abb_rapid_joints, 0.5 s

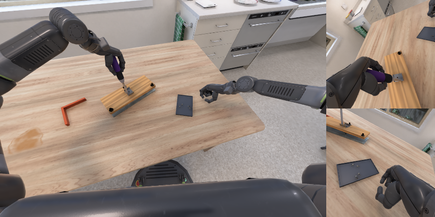R joints 97 66 -119 98 115 -25 -12, 482 -269 35, -13 28 -95, 87 49 2, 2, tips 17 35 106, 18 59 107, 6 43 74, -10 40 66, -22 39 60. L joints 93 47 -78 95 81 -72 15, 552 185 206, -9 7 -99, -84 54 11, 23, tips 16 -27 124, 24 -66 125, 7 -63 125, -10 -43 56, -22 -42 51. Torso joints 242. Base. Head -3 53. Camera 109 -5 556, 53 -4 -85, -6 -100 0
T_ROB_R: MoveAbsJ [96.7,65.8,-119.0,98.0,115.3,-25.3,-12.4], vmax, fine, tool0;
T_ROB_R: g_MoveTo 1.6;
T_ROB_R: Set_thumb [17.5,34.5,106.4];
T_ROB_R: Set_index [18.3,59.0,107.4];
T_ROB_R: Set_middle [6.1,43.3,74.3];
T_ROB_R: Set_ring [-9.6,40.4,66.4];
T_ROB_R: Set_little [-21.6,39.4,59.9];
T_ROB_L: MoveAbsJ [93.1,46.5,-77.6,94.5,81.1,-71.6,15.3], vmax, fine, tool0;
T_ROB_L: g_MoveTo 22.7;
T_ROB_L: Set_thumb [15.9,-26.8,123.7];
T_ROB_L: Set_index [23.8,-66.0,125.1];
T_ROB_L: Set_middle [6.5,-63.0,124.6];
T_ROB_L: Set_ring [-10.4,-43.1,56.2];
T_ROB_L: Set_little [-21.8,-42.0,51.2];
Set_torso [241.9];
Set_base [0.0,0.0,0.0];
Set_head [-3.4,52.8];

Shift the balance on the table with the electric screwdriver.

T_ROB_R: MoveAbsJ [96.6,65.8,-119.0,97.9,115.3,-25.3,-12.4], vmax, fine, tool0;
T_ROB_R: g_MoveTo 1.2;
T_ROB_R: Set_thumb [17.5,34.6,106.4];
T_ROB_R: Set_index [18.1,59.1,107.3];
T_ROB_R: Set_middle [6.1,43.2,74.3];
T_ROB_R: Set_ring [-9.7,40.2,65.7];
T_ROB_R: Set_little [-21.5,39.4,59.5];
T_ROB_L: MoveAbsJ [93.0,46.2,-77.3,92.6,81.2,-71.2,13.5], vmax, fine, tool0;
T_ROB_L: g_MoveTo 7.8;
T_ROB_L: Set_thumb [15.9,-51.7,114.8];
T_ROB_L: Set_index [21.2,-54.8,121.8];
T_ROB_L: Set_middle [6.6,-57.1,121.9];
T_ROB_L: Set_ring [-10.1,-42.8,55.9];
T_ROB_L: Set_little [-21.4,-42.0,51.2];
